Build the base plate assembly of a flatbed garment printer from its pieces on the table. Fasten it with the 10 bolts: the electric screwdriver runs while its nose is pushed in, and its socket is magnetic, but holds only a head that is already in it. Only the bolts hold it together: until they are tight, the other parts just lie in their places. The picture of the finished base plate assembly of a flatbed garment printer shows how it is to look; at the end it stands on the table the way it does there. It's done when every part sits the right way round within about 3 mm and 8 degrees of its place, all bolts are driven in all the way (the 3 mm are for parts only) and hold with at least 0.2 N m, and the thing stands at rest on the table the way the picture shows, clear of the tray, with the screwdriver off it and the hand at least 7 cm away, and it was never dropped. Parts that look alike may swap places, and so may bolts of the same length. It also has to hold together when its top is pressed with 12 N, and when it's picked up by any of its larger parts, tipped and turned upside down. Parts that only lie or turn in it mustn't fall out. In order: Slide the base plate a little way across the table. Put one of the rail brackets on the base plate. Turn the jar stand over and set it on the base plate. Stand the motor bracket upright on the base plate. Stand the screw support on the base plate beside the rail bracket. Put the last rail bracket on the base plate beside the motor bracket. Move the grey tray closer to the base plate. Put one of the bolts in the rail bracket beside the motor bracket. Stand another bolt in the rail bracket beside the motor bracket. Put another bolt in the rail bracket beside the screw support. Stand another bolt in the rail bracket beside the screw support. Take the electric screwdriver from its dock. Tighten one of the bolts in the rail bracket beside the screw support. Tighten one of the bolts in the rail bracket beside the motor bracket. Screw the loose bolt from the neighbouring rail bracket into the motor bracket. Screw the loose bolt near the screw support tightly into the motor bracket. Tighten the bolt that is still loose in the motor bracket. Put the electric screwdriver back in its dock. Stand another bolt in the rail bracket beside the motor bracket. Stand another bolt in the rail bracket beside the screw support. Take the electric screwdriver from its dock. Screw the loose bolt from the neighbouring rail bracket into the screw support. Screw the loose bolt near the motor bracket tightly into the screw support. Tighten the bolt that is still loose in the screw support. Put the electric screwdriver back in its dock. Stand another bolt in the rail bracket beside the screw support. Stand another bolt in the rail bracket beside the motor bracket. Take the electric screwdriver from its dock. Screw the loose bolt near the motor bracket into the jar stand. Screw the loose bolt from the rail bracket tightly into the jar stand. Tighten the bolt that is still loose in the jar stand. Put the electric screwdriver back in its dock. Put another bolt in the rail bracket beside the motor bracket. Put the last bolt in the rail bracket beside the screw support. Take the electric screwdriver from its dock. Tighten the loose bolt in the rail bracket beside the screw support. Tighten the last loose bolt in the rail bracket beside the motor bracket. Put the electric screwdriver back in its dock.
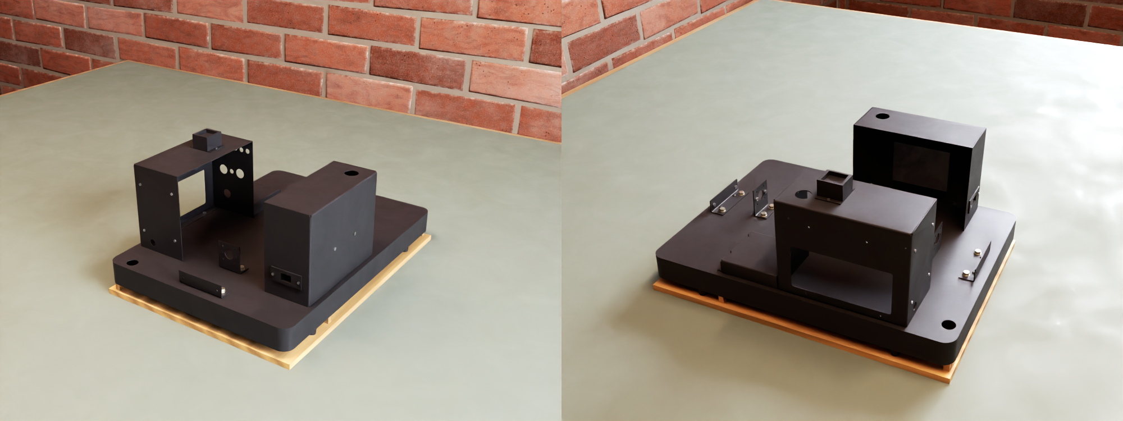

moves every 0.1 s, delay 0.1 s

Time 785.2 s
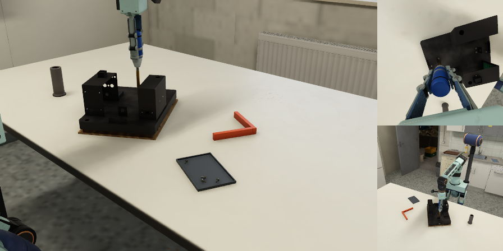C525 R462580565500600500482500402036e396484514

hold
R500499500
R500496500
R500495500
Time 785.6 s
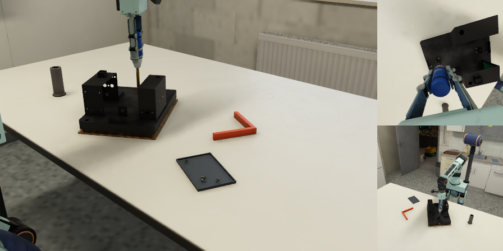C525 R462580565500600500482500402036e396484514

R500496501
R500498501
R500500501
R500501500
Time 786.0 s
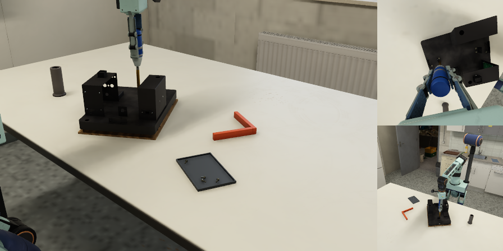C525 R462580565500600500482500402036e396484514

R500501500
hold
R499500500
hold
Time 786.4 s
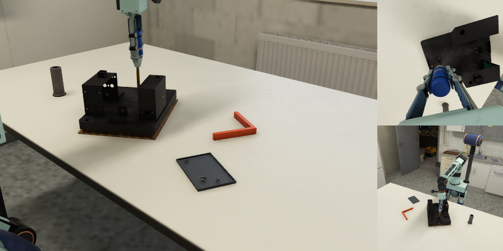C525 R462580565500600500482500402036e396484514

hold
hold
hold
hold
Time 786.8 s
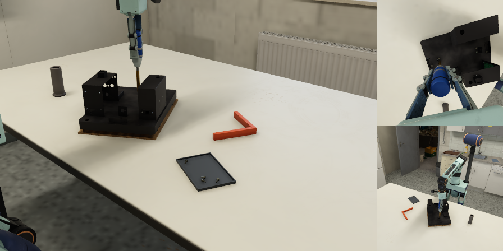C525 R462580565500600500482500402036e395484514

R500501499
hold
hold
hold
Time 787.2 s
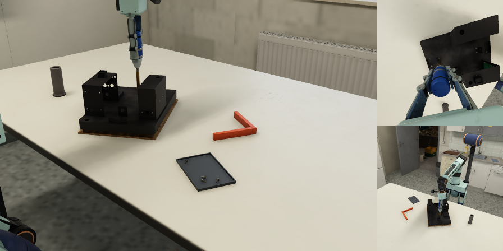C525 R462581565500600500482500402036e396484514

hold
hold
hold
hold
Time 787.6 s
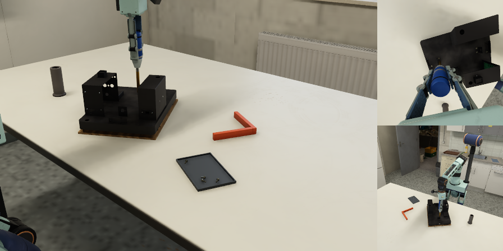C525 R462581565500600500482500402036e396484514

hold
R501499500
R501498501
hold
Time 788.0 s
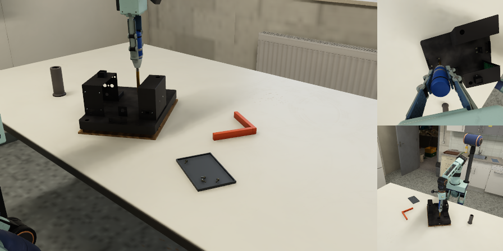C525 R462581565500600500482500402036e396484514

R500499500
hold
hold
hold
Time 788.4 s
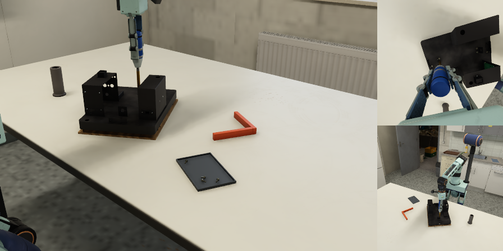C525 R462581565500600500482500402036e396484514

hold
hold
R500498499
hold
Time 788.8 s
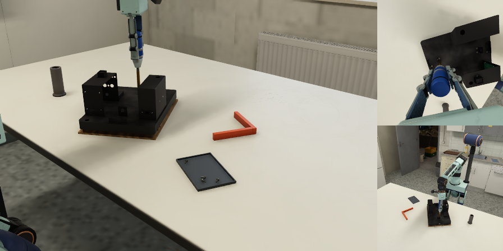C525 R462581565500600500482500402036e396484514

hold
hold
hold
hold
hold
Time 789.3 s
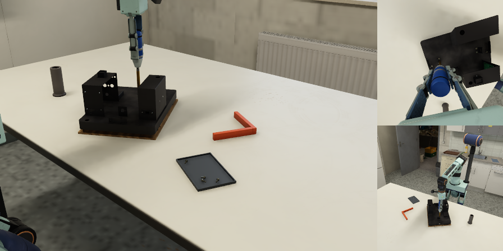C525 R462581565500600500482500402036e396484514

hold
R500500500
R500502500
R500503500
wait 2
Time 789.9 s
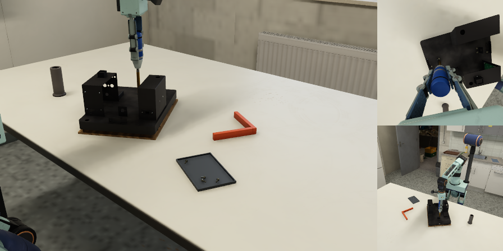C525 R462581565500600500482500402036e396485514

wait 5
R500501500
R500503500
hold
R500504500
hold
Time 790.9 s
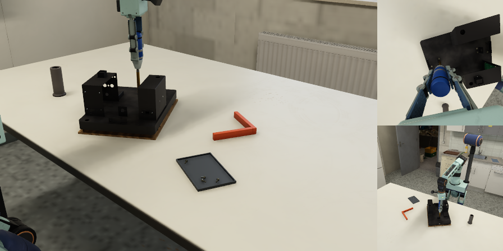C525 R462582565500600500482500402036e396485514

hold
hold
hold
hold
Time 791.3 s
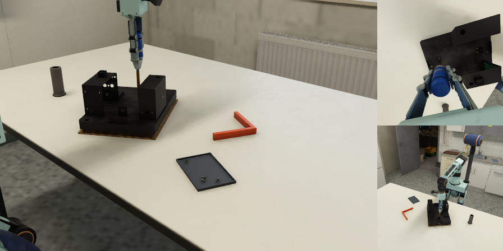C525 R462582565500600500482500402036e396485514

hold
hold
hold
hold
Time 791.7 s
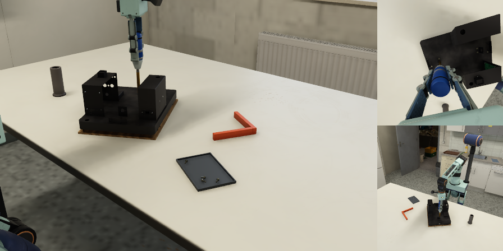C525 R462582565500600500482500402036e396485514

hold
hold
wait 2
R500503500
R501504500
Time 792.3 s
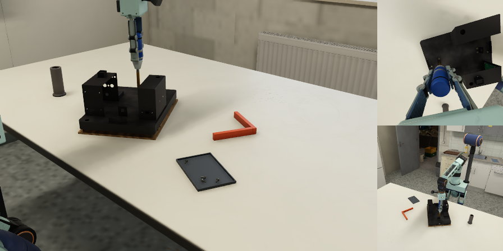C525 R462582565500600500482500402036e396485514

hold
R500504500
hold
hold
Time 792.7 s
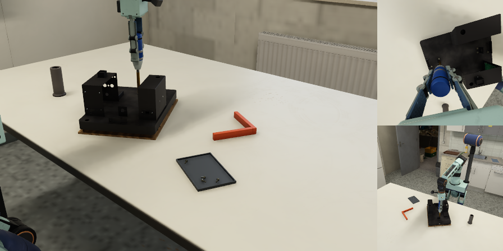C525 R462582565500600500482500402036e396485514

hold
hold
hold
hold
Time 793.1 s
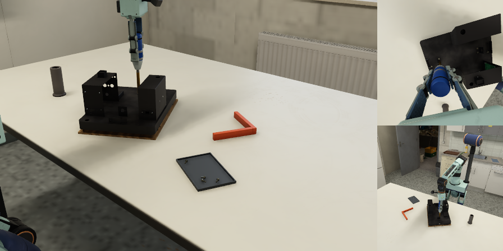C525 R462582565500600500482500402036e396485514

R500504500
hold
hold
R501504500
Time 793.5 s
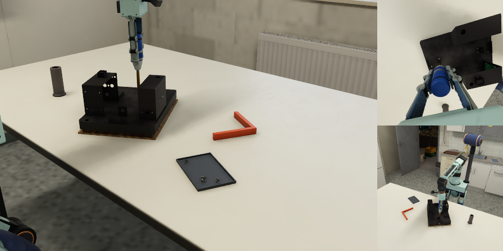C525 R462583565500600500482500402036e396485514

hold
R500504500
hold
hold
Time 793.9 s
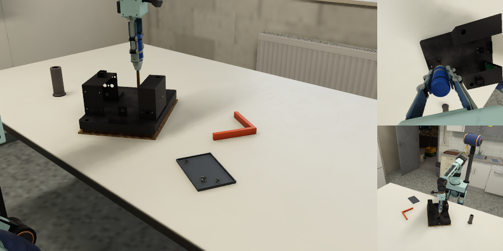C525 R462583565500600500482500402036e396485514

hold
hold
R500504500
hold
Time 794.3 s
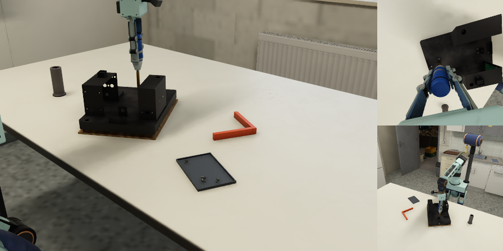C525 R462583565500600500483500402036e396485515

hold
hold
hold
hold
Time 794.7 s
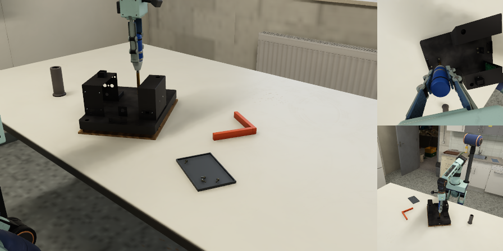C525 R462583565500600500482500402036e396485515

hold
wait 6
R500501500
R500498500
R501497500
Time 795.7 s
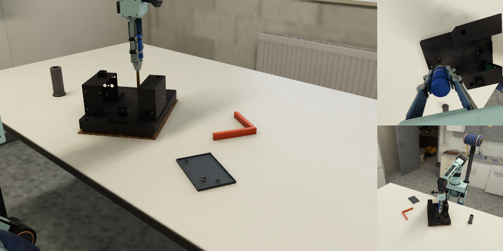C525 R462582565500600500482500402036e396485514

R501496500
R500495500
R500495500
hold
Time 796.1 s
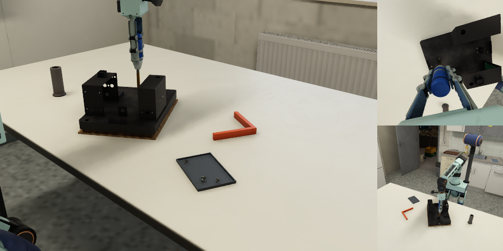C525 R462581565500600500482500402036e396484514

hold
hold
R500498500
R500495500
R500492499
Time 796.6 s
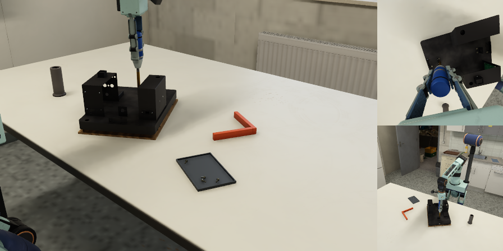C525 R462581565500600500482500402036e396484514

R502487498
R504484498
R506484498
R507485498
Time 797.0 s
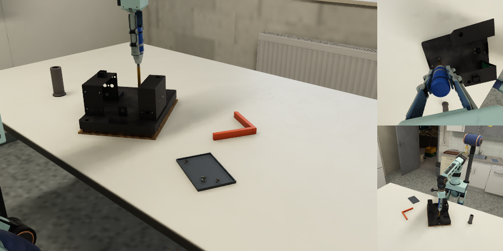C525 R464575564500600500482500402036e396483512

R507490498
R506496498
hold
R500499500
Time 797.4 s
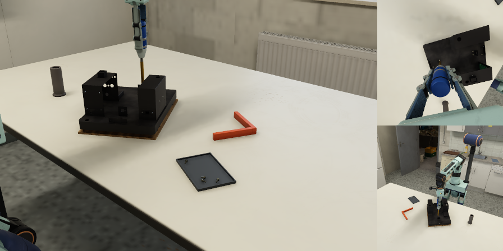C525 R467572564500600500482500402036e398483512

hold
hold
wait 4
R500500500
R500504500
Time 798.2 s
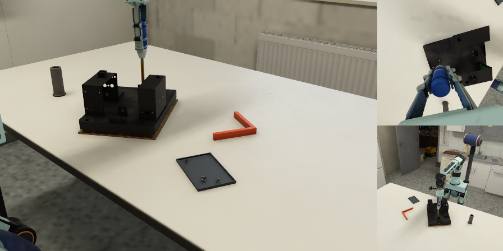C525 R466573564500600500482500402036e398483512

R499508499
R499512499
R499513500
R500511501
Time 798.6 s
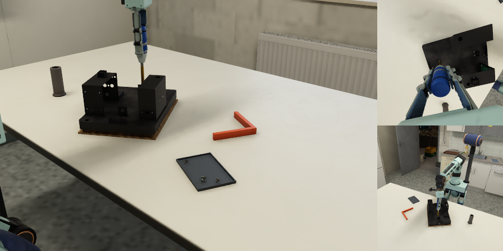C525 R466578564500600500482500402036e398484513

R500508500
R500505500
R500503500
hold
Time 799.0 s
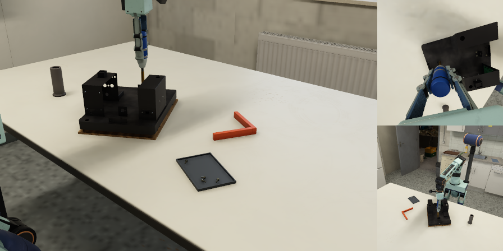C525 R466581564500600500482500402036e399485514

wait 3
R500499500
hold
hold
R500498501
R500497501
hold
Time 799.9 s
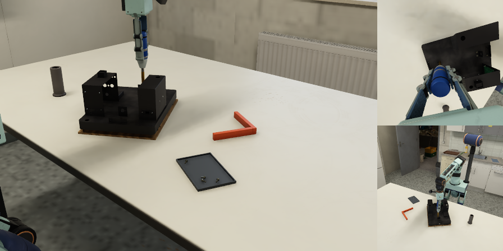C525 R466581564500600500482500402036e399485514

hold
R500499500
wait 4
R500499500
R500501500
R500502500
R500503500
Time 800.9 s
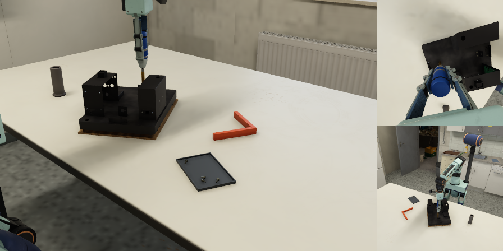C525 R466581564500600500482500402036e399486514

R500503500
R500502500
R500503500
hold
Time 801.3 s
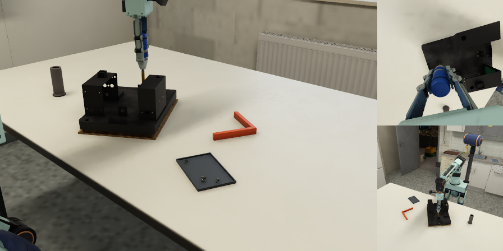C525 R467582564500600500482500402036e399486514

hold
hold
hold
hold
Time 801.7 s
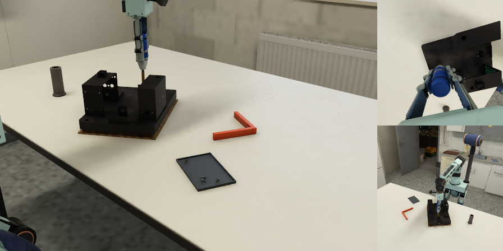C525 R467582564500600500482500402036e399486514

hold
hold
hold
hold
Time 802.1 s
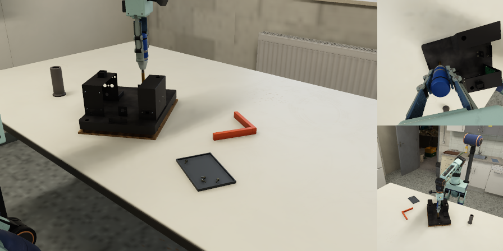C525 R467582564500600500482500402036e399486514

hold
hold
R500504500
R500505500
